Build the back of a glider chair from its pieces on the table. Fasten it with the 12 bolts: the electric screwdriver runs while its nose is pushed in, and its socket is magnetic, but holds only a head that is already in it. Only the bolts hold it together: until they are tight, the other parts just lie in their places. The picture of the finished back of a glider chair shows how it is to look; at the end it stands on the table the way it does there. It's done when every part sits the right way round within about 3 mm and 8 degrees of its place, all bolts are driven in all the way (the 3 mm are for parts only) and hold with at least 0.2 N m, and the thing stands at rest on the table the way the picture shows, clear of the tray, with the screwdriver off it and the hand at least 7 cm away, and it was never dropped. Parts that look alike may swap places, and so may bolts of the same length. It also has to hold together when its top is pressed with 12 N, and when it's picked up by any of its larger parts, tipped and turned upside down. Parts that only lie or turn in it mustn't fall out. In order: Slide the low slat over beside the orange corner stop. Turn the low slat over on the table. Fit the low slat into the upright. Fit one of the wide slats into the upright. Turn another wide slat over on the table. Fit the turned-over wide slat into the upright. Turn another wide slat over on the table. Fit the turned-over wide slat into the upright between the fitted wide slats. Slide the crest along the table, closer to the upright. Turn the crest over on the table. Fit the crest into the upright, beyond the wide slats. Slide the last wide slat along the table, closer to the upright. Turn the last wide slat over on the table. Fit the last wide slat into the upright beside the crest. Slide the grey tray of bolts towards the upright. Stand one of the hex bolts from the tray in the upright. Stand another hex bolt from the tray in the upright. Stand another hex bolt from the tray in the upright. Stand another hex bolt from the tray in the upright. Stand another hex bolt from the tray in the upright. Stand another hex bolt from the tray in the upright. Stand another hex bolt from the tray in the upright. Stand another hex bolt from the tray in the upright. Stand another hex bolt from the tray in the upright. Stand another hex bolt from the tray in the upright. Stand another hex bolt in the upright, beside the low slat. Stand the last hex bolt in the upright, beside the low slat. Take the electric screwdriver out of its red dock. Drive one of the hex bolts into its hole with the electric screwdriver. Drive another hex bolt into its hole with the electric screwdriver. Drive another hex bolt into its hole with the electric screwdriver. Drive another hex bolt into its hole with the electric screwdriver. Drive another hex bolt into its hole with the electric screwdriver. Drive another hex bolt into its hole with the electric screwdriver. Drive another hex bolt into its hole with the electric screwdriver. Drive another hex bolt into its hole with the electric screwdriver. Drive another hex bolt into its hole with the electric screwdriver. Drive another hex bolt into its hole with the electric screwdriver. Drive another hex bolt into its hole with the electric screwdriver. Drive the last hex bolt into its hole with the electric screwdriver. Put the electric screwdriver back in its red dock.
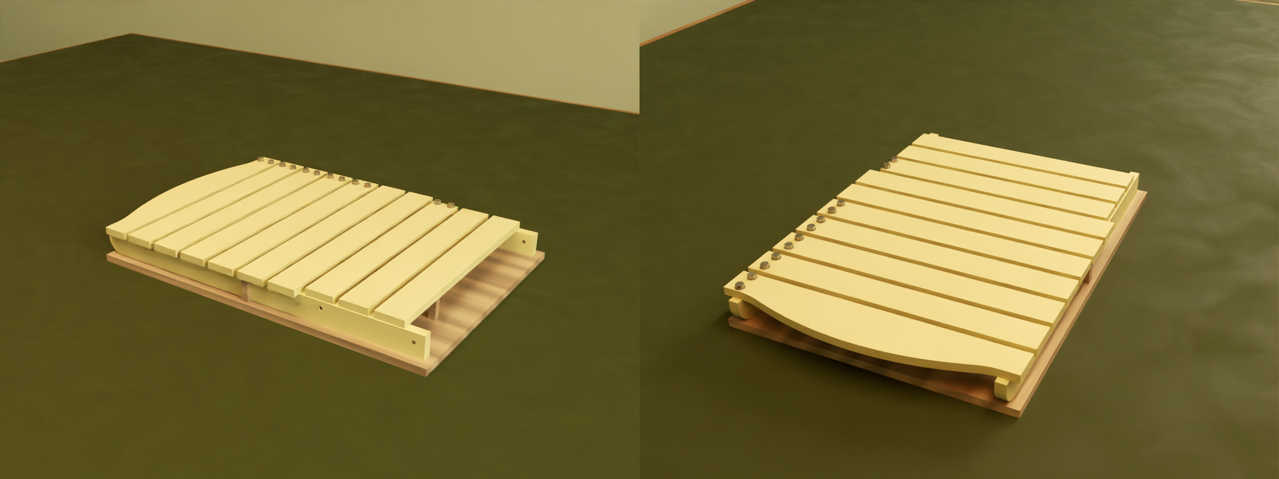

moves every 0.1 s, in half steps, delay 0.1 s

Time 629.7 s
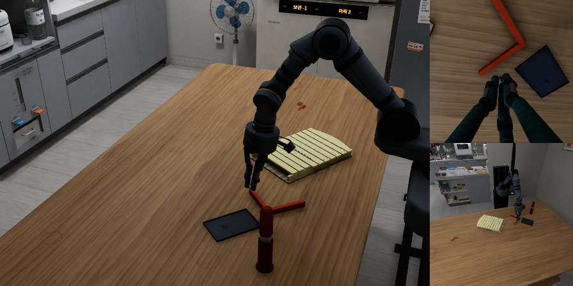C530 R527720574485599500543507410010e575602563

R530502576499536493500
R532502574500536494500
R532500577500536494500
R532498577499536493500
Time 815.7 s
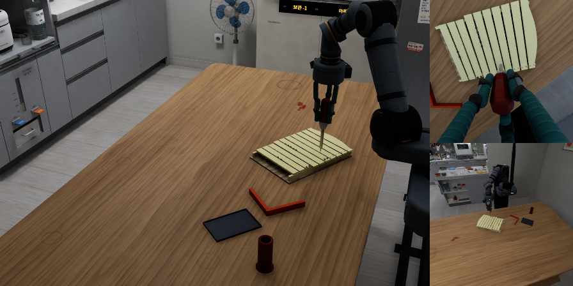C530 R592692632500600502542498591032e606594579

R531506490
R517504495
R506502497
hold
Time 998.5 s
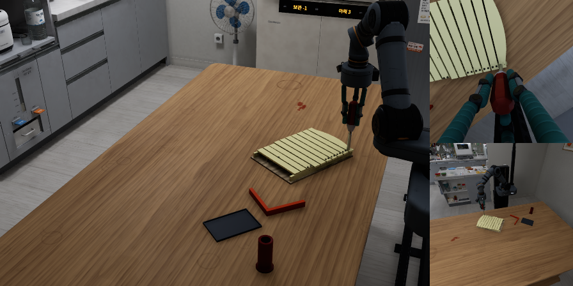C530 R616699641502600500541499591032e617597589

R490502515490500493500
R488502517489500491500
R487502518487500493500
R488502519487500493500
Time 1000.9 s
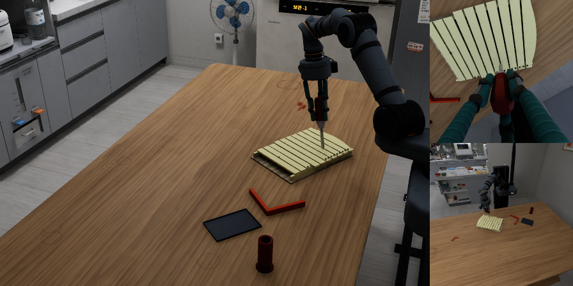C530 R586695639514598484542509590032e599607598

R418496462512500510500
R419496467511500509500
R420498468511500509500
R427500470511500509500
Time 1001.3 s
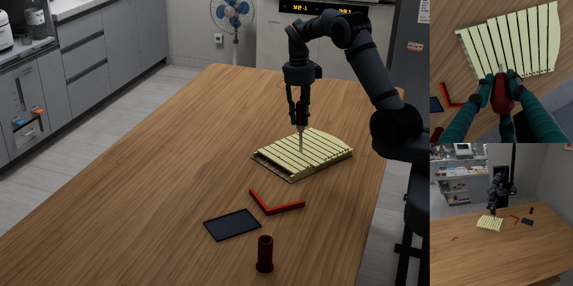C530 R568695631507600494542502591032e592604587

R443502474510500507500
R462502483507500504500
R480504494503500503500
R493504498
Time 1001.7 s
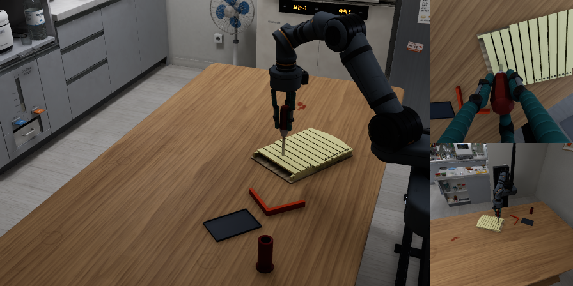C530 R556695626502600501542498591032e587603579

hold
hold
hold
R500498500
hold
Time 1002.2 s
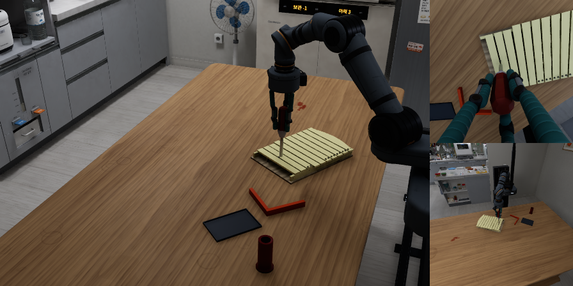C530 R555696626502600501542498591032e586604579

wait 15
R500498500
R499498501
R497500506
R496502507
R495502510501500501500
R496502507
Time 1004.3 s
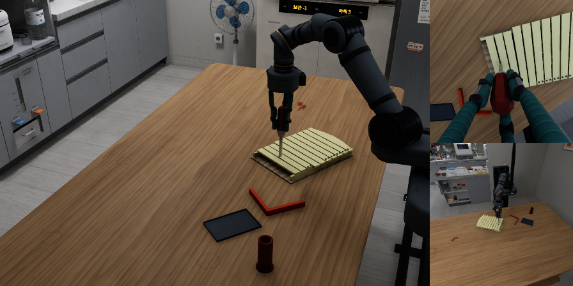C530 R554697627502600501542498591032e586605580

R497502506
R498504504
R500506503
R500504500
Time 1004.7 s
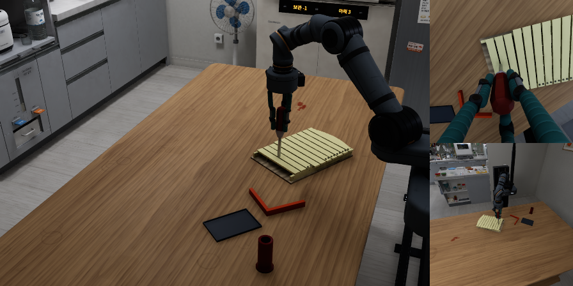C530 R553698628501600502542498591032e585606581

R499504499
R500506500
R501506501
R501506501
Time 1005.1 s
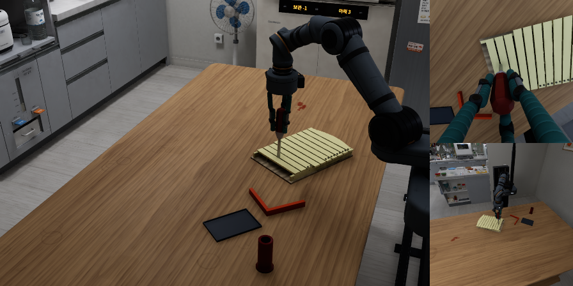C530 R553699628501600502542498591032e585606582

R500508500
hold
R500506500
hold
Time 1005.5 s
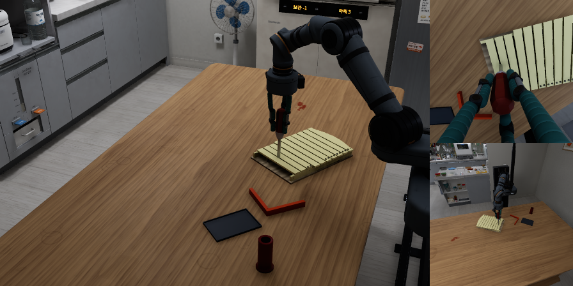C530 R553699628501600502542498591032e585606582

hold
hold
hold
hold
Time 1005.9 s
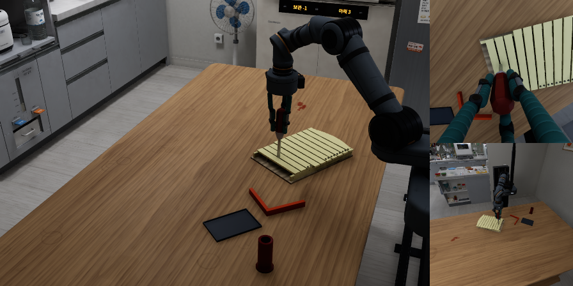C530 R553699628501600502542498591032e585606582

hold
hold
hold
R501504499
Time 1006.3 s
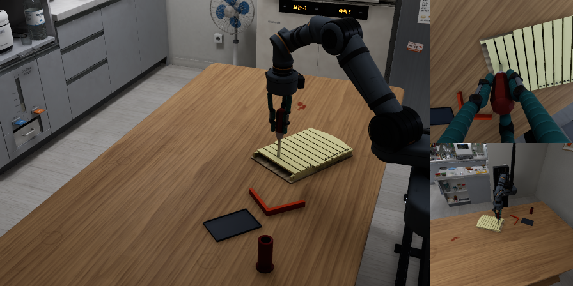C530 R553699628501600502542498591032e585606582

R500500500
R500494500
R500488500
R501476499
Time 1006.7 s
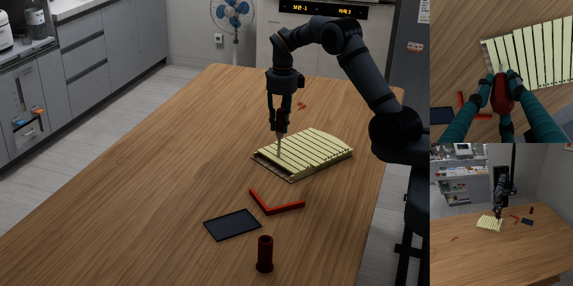C530 R553699628501600502542498591032e585606582

R503468500
R511472503
R525478506
R548484510
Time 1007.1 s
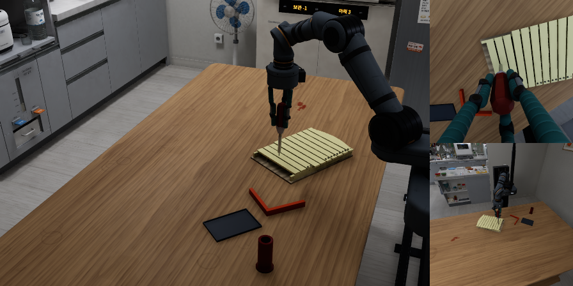C530 R554694629501600502542498591032e587604581

R566488515
R579494516499500499500
R584496519
R586496518
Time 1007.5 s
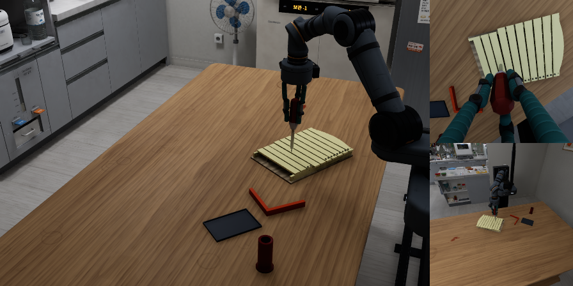C530 R567691631501600502542498591032e594600581

R586496518
R586498518
R586500521
R586502521
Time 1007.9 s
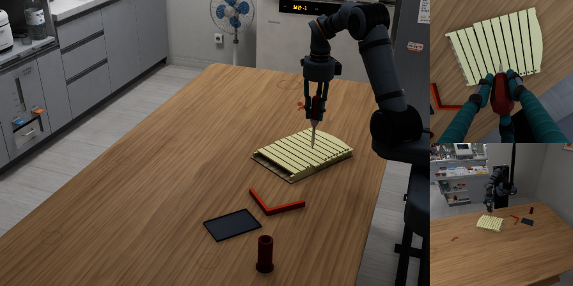C530 R585691635501600502542498591032e604596582

R584500519
R584500519
R584500519
R574502518500498500500
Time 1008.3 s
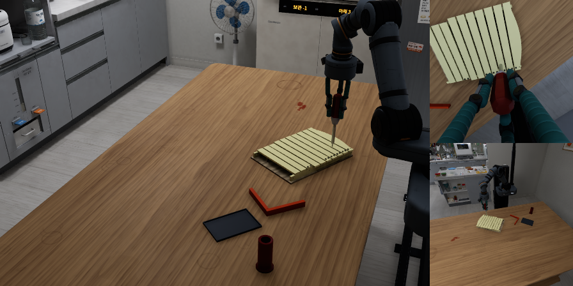C530 R604692640501600502541498591032e612595585

R560504514
R541506508
R520506503
R506504500
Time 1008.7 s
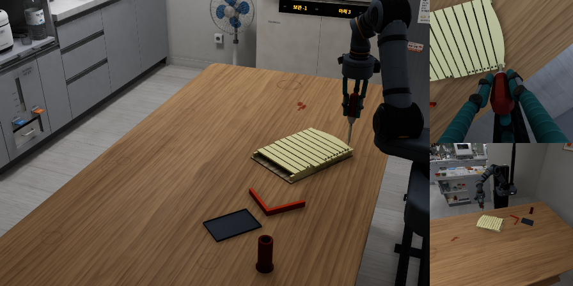C530 R617693643501600502541498591032e619595588

hold
hold
hold
hold
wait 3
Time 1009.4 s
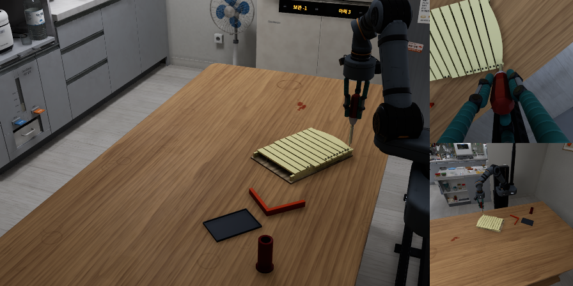C530 R618694643501600502541498591032e619595588

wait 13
R503500500
R504502499
R504502499
R503502497
R502502496
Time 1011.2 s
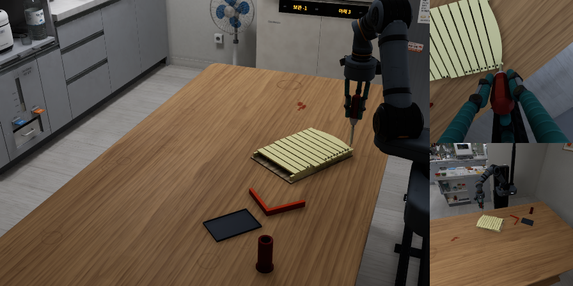C530 R619694643501600502541498591032e620595589

R500504497
R500504500
R500504500
R500504500
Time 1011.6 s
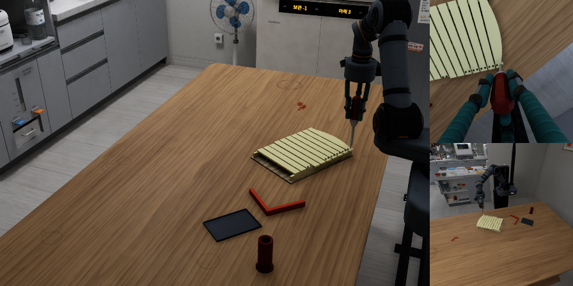C530 R619696643501600502541498591032e620595589

R500498500
R500498500
hold
hold
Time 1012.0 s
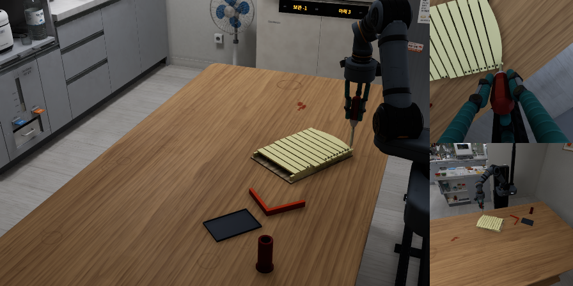C530 R619696643501600502541498591032e620595589

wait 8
R500496497
hold
R501500499
R500502500
R500502500
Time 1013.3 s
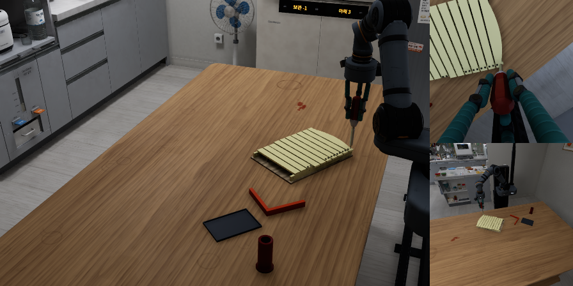C530 R619696643501600502541498591032e620595589

R501502499
R501502499
R500502500
R500502500
